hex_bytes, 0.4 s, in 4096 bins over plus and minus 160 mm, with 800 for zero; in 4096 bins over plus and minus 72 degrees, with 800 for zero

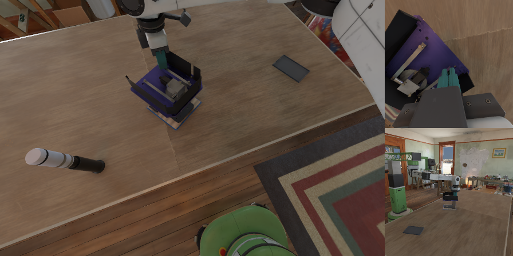R -103 361 381, 0 100 0, -34 0 94, 6. Base. Head -20 68. Camera 519, 0 93 37, 100 0 0

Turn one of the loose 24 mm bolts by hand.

80A7FF7FC7FE801D6BF26800800800800800
